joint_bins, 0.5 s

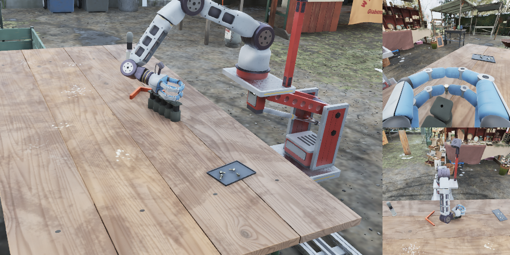R joints -2 62 82 53 100 -61, 788 211 890, -60 77 -22, 78 62 0, 0, tips 18 -7 130, 18 5 130, -18 11 130, -18 -11 130. Torso joints 380. Base. Camera 1541 1689 1544, -43 -79 -44, -89 45 7

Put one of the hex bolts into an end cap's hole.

136 131 130 133 132 125 0 128 128 128 128 128 128 128 128 128 128 128 128 128 128 128 128
